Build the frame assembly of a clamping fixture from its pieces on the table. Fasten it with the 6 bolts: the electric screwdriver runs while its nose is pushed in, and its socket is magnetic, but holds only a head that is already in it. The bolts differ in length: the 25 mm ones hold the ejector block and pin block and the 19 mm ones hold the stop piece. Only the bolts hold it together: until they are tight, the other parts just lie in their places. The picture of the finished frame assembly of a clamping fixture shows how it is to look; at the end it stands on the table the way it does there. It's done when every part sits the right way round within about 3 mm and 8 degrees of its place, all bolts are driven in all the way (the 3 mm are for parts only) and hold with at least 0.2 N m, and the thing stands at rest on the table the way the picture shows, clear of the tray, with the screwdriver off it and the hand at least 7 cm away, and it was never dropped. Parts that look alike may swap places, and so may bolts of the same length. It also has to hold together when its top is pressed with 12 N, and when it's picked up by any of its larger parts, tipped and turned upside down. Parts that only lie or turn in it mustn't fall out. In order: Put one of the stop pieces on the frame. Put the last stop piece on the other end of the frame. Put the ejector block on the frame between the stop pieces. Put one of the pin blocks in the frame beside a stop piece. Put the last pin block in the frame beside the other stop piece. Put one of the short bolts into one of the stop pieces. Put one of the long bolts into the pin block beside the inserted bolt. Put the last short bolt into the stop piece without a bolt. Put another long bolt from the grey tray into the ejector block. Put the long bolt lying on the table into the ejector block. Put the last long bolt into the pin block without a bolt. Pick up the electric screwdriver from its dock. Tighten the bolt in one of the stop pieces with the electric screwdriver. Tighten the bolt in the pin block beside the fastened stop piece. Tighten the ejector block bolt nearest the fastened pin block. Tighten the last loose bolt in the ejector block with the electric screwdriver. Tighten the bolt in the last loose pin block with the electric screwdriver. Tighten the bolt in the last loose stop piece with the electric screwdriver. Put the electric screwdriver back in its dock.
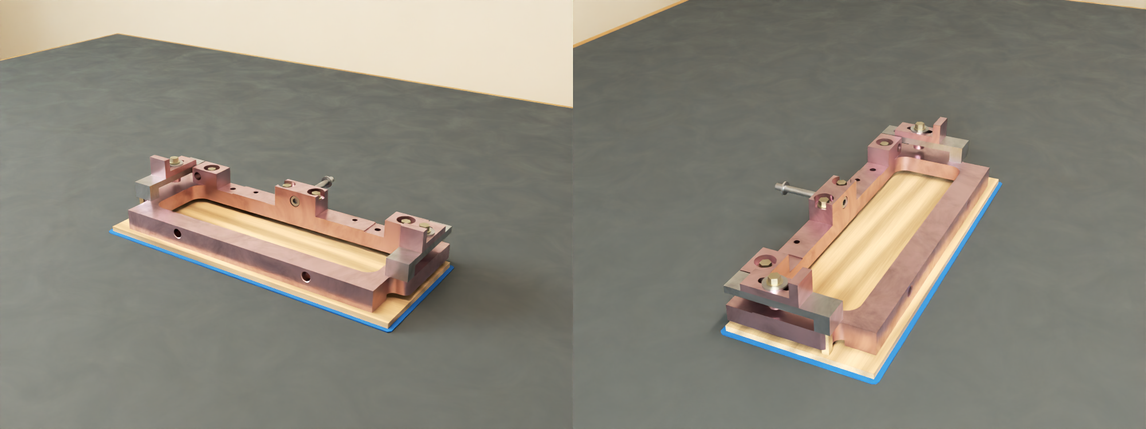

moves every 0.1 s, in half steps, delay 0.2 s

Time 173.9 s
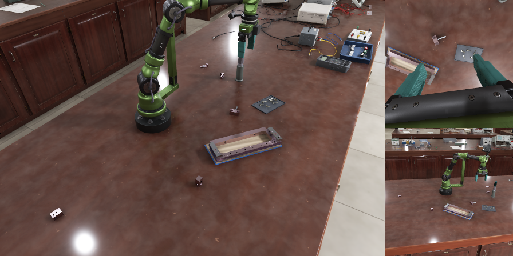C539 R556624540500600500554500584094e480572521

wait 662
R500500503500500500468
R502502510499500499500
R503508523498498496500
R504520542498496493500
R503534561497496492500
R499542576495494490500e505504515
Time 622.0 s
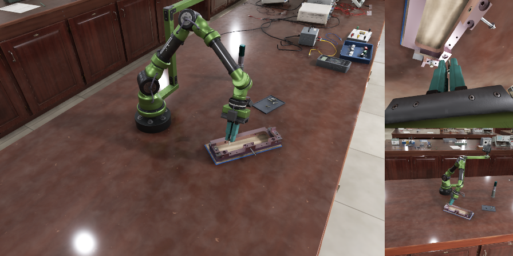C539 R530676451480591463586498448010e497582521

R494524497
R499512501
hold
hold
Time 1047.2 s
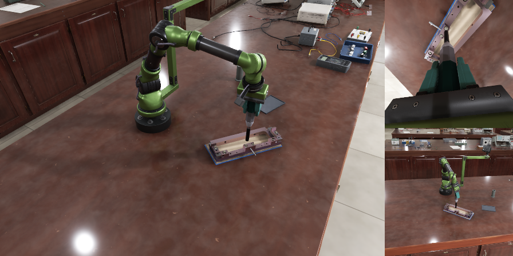C539 R550645458512596524411500545034e474578476

R500520500
R501516499
R499512499
R499506499
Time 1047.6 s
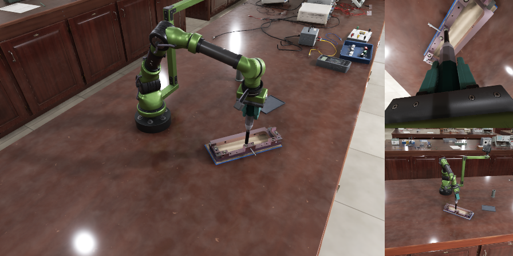C539 R550650458512596524411500545034e474579476

hold
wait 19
R499502499
R499506499
R499508499
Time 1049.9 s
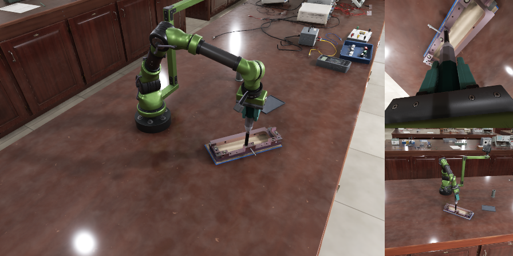C539 R550651458512596524411500545034e474579475

R500508500
R500506500
R500510500
R500514500
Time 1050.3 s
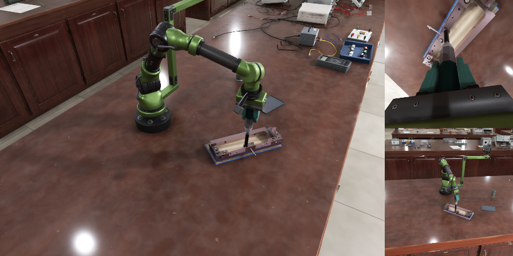C539 R550652458512596524411500545034e474579475

R500512500
R497510500
R497510500
hold
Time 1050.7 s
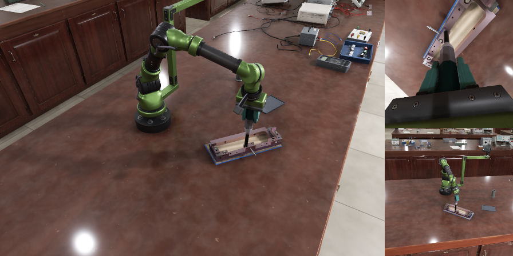C539 R550653458512596524411500545034e474579475

R500510500
hold
R500510500
hold
